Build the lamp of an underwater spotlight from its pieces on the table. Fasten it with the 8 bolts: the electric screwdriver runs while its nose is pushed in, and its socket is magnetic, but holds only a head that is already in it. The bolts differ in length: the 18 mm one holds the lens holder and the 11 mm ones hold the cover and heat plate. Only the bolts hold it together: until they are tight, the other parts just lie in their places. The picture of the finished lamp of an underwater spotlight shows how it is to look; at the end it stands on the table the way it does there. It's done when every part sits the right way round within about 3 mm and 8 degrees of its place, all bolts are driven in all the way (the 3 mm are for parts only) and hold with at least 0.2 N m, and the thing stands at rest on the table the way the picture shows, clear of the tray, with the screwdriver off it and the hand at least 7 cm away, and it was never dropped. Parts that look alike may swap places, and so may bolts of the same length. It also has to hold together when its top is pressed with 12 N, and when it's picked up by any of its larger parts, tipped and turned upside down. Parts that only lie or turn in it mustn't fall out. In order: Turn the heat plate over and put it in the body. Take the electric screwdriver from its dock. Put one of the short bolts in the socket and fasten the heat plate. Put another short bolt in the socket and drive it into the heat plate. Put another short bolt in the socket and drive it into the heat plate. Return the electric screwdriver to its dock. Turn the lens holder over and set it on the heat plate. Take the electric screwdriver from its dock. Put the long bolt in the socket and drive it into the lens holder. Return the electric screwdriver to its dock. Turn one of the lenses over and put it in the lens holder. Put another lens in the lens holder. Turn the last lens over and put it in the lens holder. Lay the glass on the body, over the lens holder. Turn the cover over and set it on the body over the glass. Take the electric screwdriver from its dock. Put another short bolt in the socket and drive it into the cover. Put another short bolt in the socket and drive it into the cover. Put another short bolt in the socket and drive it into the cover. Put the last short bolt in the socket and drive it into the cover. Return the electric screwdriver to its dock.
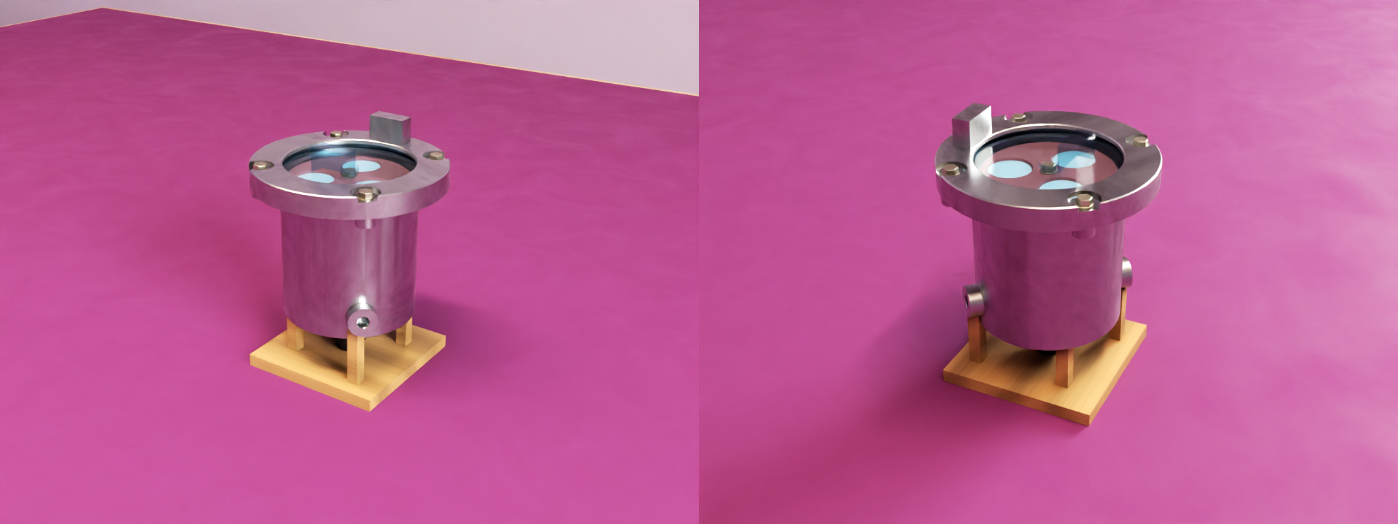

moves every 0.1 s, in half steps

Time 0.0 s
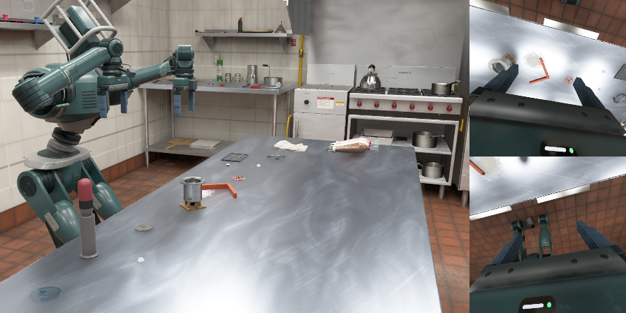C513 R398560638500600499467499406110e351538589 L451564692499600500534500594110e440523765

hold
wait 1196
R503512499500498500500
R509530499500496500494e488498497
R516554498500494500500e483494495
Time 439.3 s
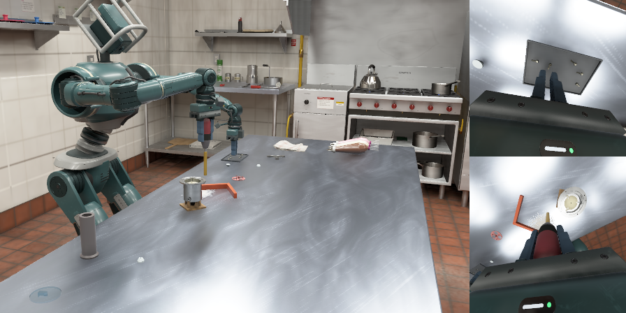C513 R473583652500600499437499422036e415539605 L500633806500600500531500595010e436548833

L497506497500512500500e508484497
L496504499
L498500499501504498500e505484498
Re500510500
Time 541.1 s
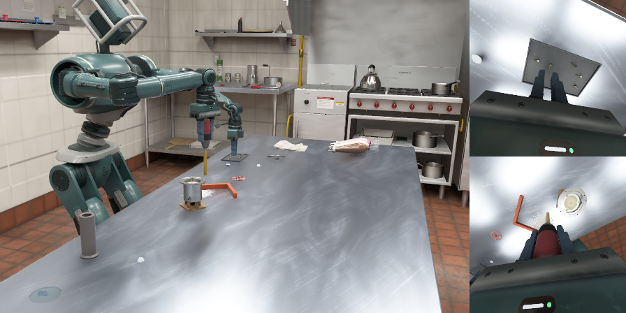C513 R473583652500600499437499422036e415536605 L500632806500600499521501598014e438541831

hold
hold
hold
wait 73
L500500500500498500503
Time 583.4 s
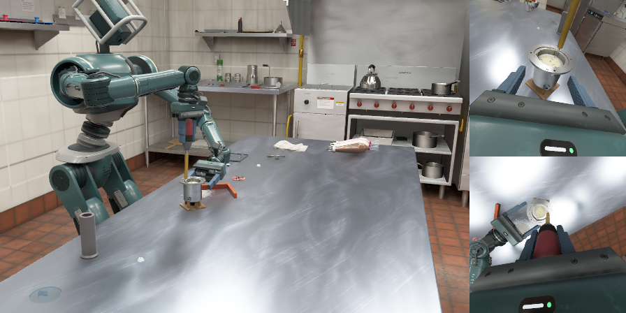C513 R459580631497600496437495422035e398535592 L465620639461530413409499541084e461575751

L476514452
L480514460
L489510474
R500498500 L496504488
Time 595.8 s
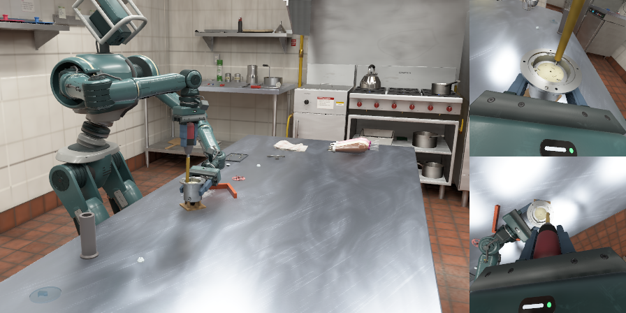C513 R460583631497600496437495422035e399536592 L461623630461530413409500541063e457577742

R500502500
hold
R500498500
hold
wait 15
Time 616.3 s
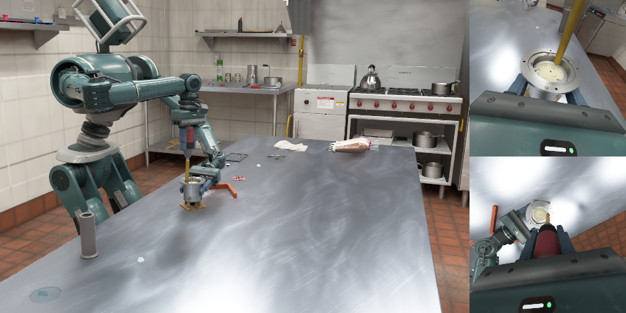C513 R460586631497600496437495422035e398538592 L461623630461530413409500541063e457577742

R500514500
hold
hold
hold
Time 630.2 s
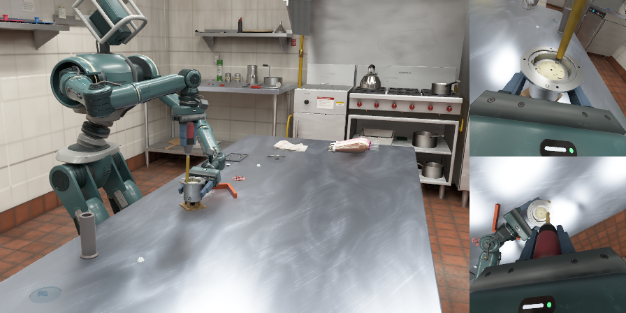C513 R460583631497600496438496422035e399542592 L461624630461531413409500541073e456577742

R495452491500502500500e494454493
R486456481500504500500e483458489 L501502503
R472466457500506500500 L509490514e510496517
R455484430500508500500e435488468 L513488531
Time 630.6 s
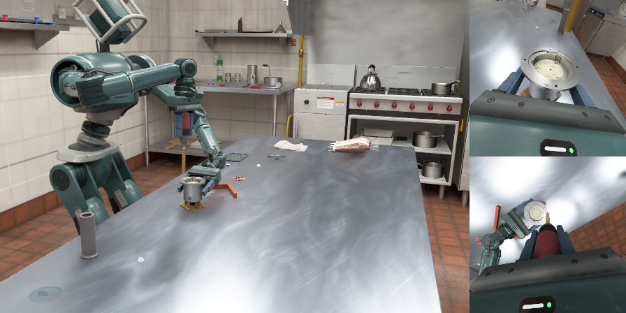C513 R455574624498600496435496424035e395534590 L462623632461530413409500541084e457577742

R444494413500512500500 L525484555e529494561
R441490410501512498500 L534474572
R439490409500512500500 L538480588510500497500
R444486409500512500500 L540482594520500493500
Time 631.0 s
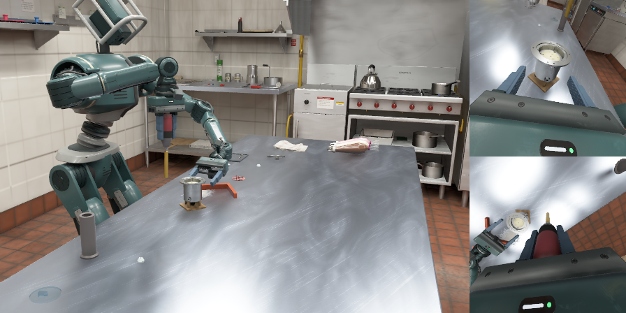C513 R443572605498600497429497430035e377535583 L469619647462535414409500540084e463573757

R442490408500514500500 L542494599533500487500
R444492409500514500500 L545500598543500485500
R445492407500512500500 L549502599548500483500e535386536
R445490407501512498500 L551504600548498483500
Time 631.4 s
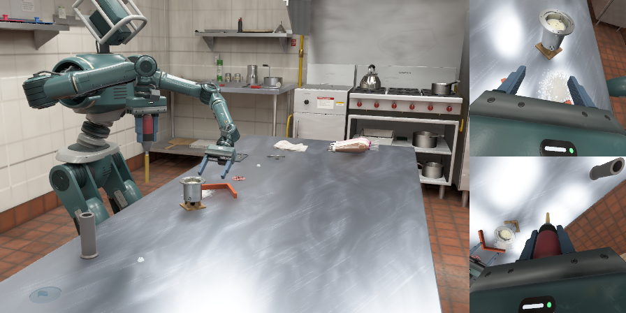C513 R432571586498600498423497437035e362535581 L478619668468563429408498539084e471554770

R441490405501514498500 L554504601549498481500
R440488407498514499500 L553502599549498481500
R441490405498512499500 L552500601549498481500
R443490406500512500500 L550500606549498481503e499428504
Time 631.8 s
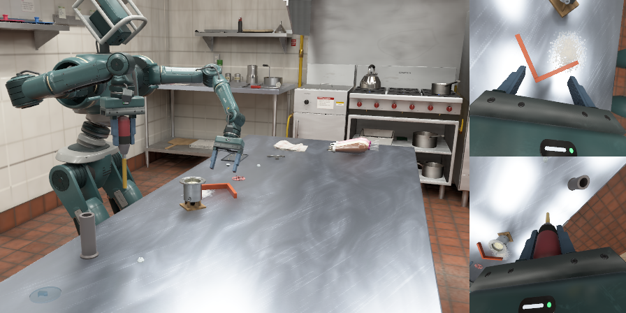C513 R419569566499600498417498444035e350535581 L489619689479586454407498537084e474534773

R445490407500512500500e471494503 L550500606549498481500e496450511
R447490408500512500500 L551500604549498481496e497472514
R447490408498514499500 L552500603549496481500e499488514
R448496415500512500500 L550502595547496480500e499502514
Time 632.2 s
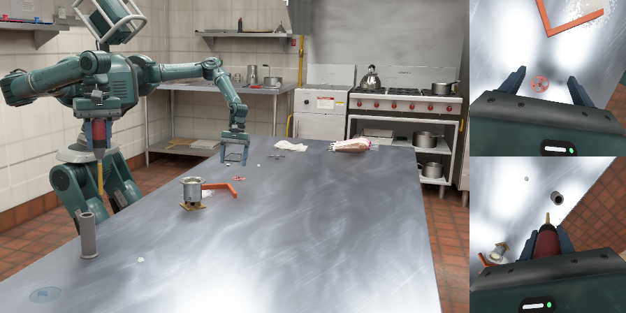C513 R408567546499600499412499452035e345533582 L499619710492599485406498534083e473527776

R455500428498510499500 L539512576536498484500e500514511
R467508448498508499500 L524528553523498490500e500526504
R483518472e497506501 L513544527513500494500
R495524491 L506554511e503534488
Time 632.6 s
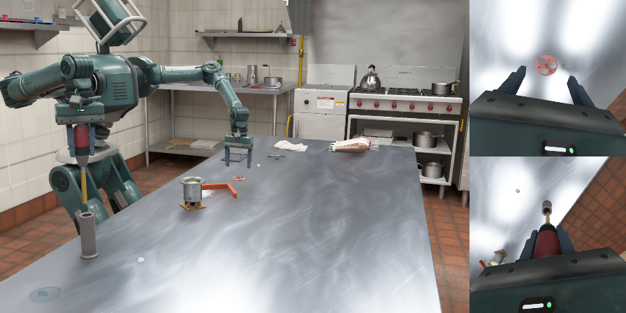C513 R402570537499600498410499456035e345535582 L504625720499600500406499533083e473531778

R500516500500500500500e495496502 L502546501
L497538503
L500514500
L499510502
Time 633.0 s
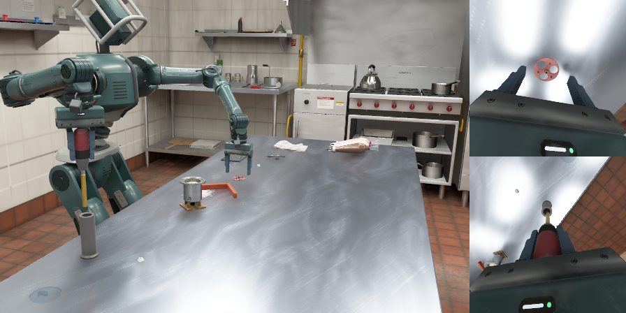C513 R402572537499600499410499456035e344534582 L503632720499600500406499533083e473536776

hold
L500500500
hold
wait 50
R502506501
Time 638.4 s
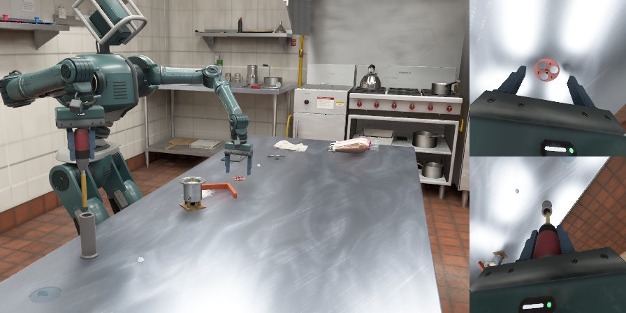C513 R402572537499600499410499456035e344534582 L503632720499600500406499533083e473536775

R506522500
R509542499
R504558500
R500568500
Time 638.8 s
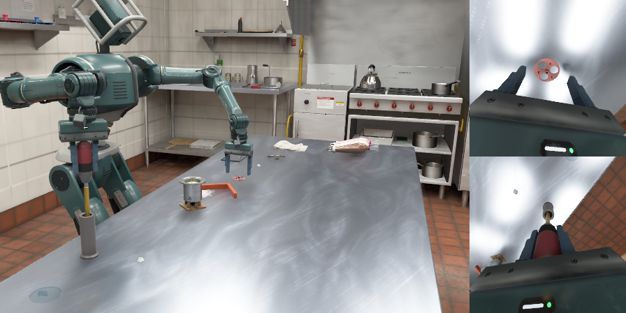C513 R403582537499600499410499456035e344535582 L503632720499600500406499533083e473536775

R498572499
R498572499
R497568501
R497556501
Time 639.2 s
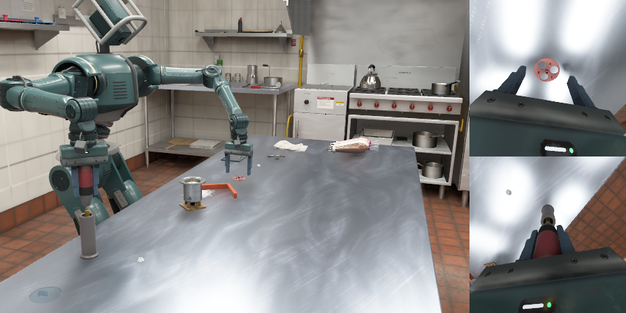C513 R403596537499600499410499456035e343537582 L503632720499600500406499533083e473536775

R500540500
R502522501
R500508500
hold
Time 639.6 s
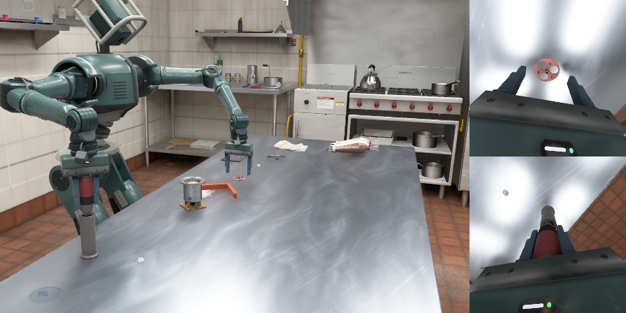C513 R403602537499600499410499456035e344538582 L503632720499600500406499533083e473536775

hold
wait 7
R500502500
R500506500
R499508502
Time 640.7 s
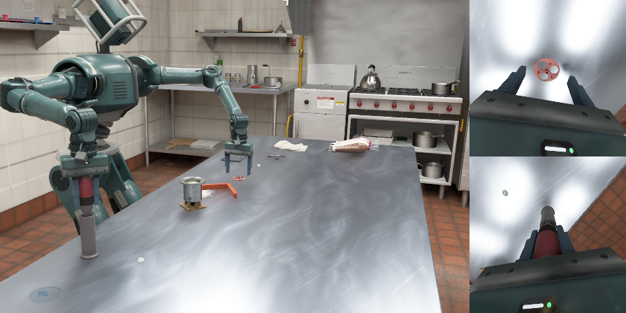C513 R402603537499600499410499456035e344538582 L503632720499600500406499533083e473536775

R499506502
R500504500
R500504500
R500504500
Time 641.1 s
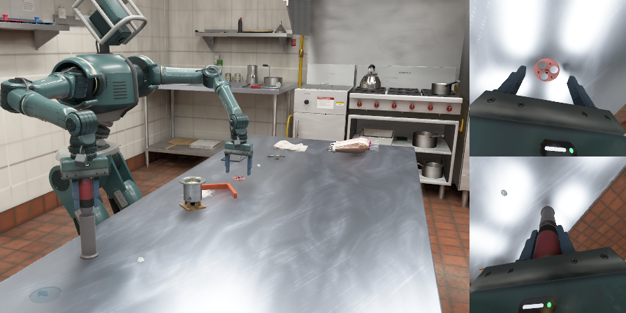C513 R402604537499600499410499456035e344538582 L503632720499600500406499533083e473536775

R502504501
R502504501
R502504501
R503504499
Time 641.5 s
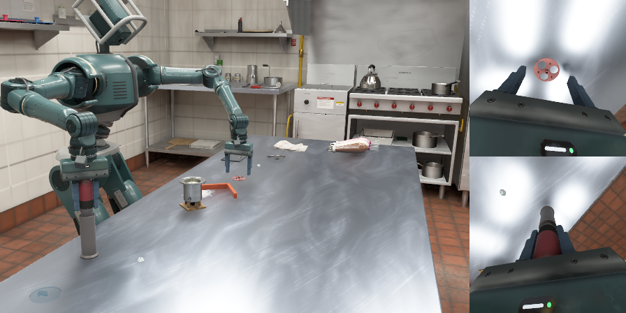C513 R402605537499600499410499456035e344538582 L503632720499600500406499533083e473536775

R503506499
R504508500
R503500499
hold
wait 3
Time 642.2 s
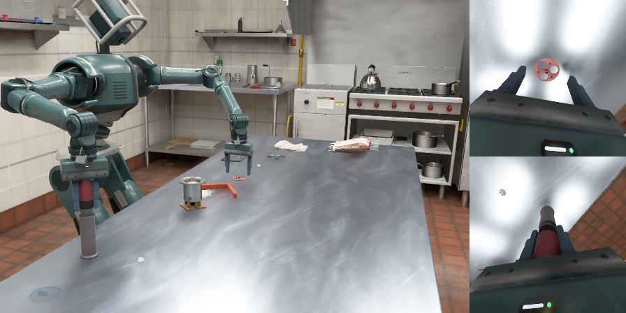C513 R402605537499600499410499456035e344538582 L503632720499600500406499533083e473536775

hold
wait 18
R504500500500500500521
hold
hold
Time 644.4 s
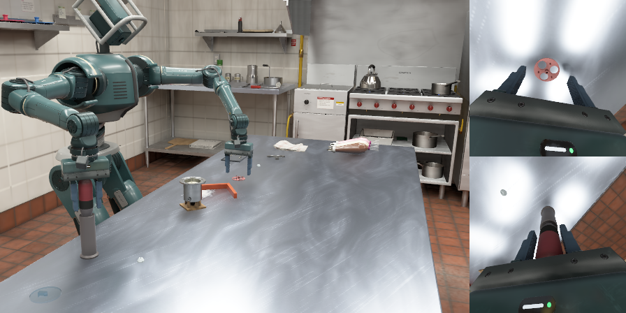C513 R403605537499600499410499456051e345538582 L503632720499600500406499533083e473536775

hold
hold
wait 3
R500492500
R500476500
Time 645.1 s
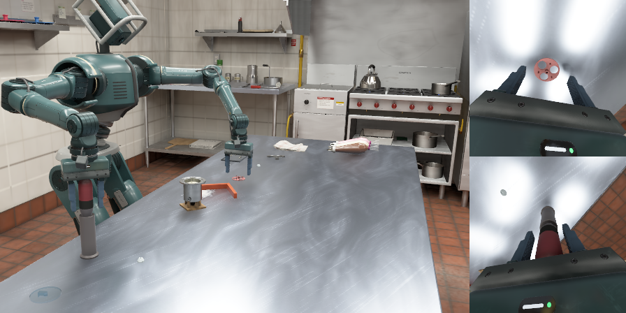C513 R403605537499600499410499456056e344538582 L503632720499600500406499533083e473536775

R502450501
R502426501
R500412500
R499414502
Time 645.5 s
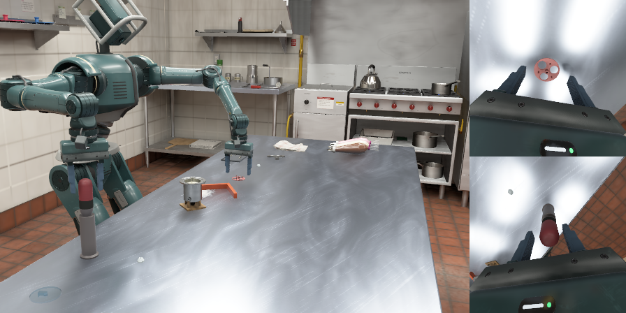C513 R403593537499600499410499456056e343536582 L503632720499600500406499533083e473536775

R503432514505504498504
R512462539515516495500
R521492566526528493500
R528512591537538493500
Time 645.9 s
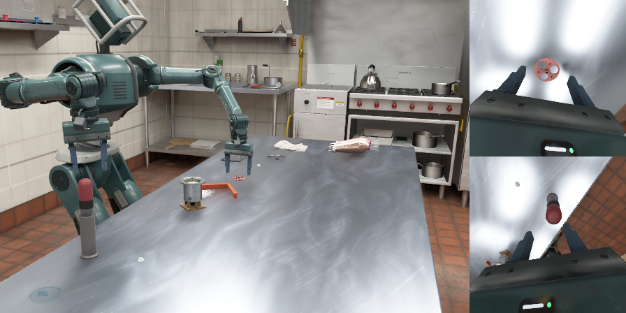C513 R405582545503600508406505466060e343536582 L503632720499600500406499533083e473536775

R534518608543542494500
R534516615545544496500
R533514612545542501505
R534516608548542504500
